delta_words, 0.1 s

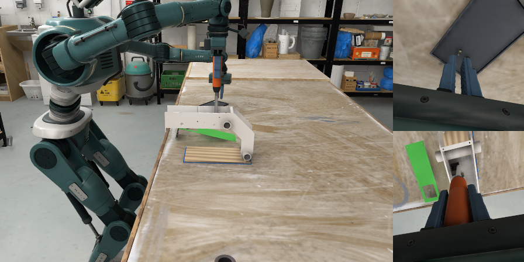R 69 256 1100, 0 100 0, -4 0 -100, 29. L 122 515 1686, -1 100 -2, -97 -1 25, 9. Base. Camera 560, 0 39 92, 100 0 0

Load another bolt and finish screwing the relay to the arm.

R up 1 close 29 L right 2 down 14 away 3 tipaway 1 open 1 B500500500
